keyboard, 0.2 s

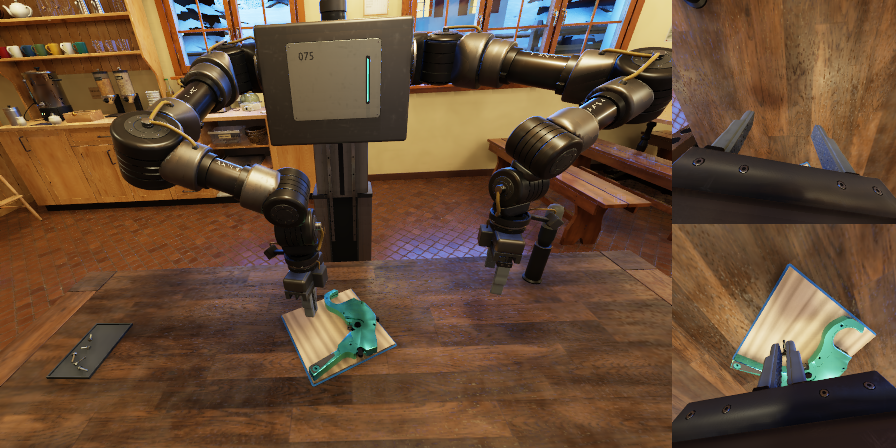R -80 493 495, 5 100 -4, 28 2 96, 8. L 321 430 513, -1 100 0, -29 0 -96, 80. Base. Camera 572, -2 49 87, 100 5 0

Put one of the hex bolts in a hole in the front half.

R> d46 r1 s2 k2 l4 x8
